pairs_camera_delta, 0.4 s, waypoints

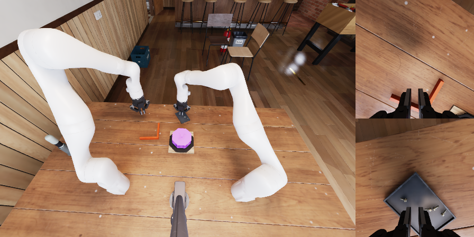R 30 -49 1017, 0 62 79, 97 20 -15, 11. L -238 -50 875, 0 62 79, 89 -36 28, 11. Camera 819, 0 -62 -79

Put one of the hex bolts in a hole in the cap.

R: position x=-4 y=-4 z=+2 rotation rx=+0.0 ry=+16.8 rz=+21.5 | L: position x=+0 y=+0 z=+0
